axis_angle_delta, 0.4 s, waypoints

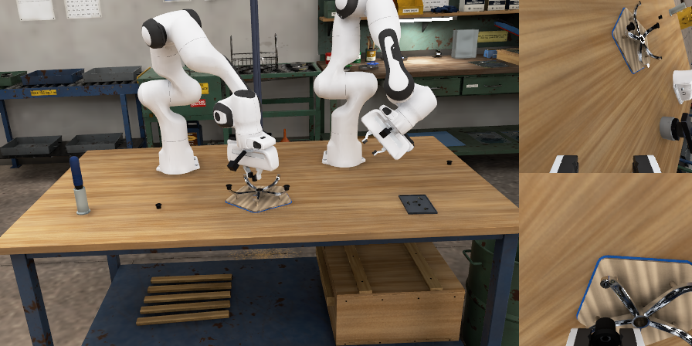R 513 -24 892, -1 6 -100, -65 -76 -4, 21. L 355 405 924, 3 -77 -64, -41 -59 69, 42. Camera 2078 5 1493, -93 -1 -36, 1 100 -4

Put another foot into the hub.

right position: 0.5 -0.1 -3.2; rotation: -0.91 -0.06 0.40 3.9; gripper: 0.1
left position: -2.6 7.6 -2.9; rotation: 0.88 -0.34 -0.34 14.7
